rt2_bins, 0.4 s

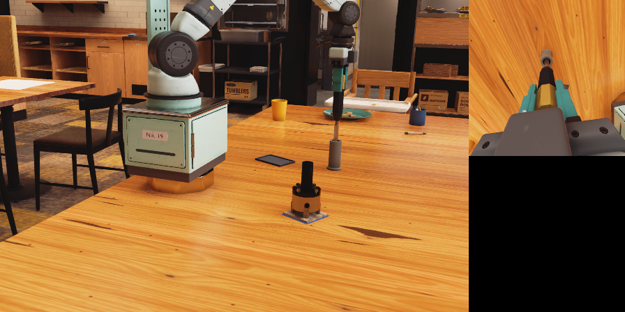R 383 340 266, 0 0 -100, -12 -99 0, 30. Camera 705 -1314 498, -36 89 -27, 93 38 1

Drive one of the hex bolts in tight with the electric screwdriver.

0 126 107 160 128 128 133 255
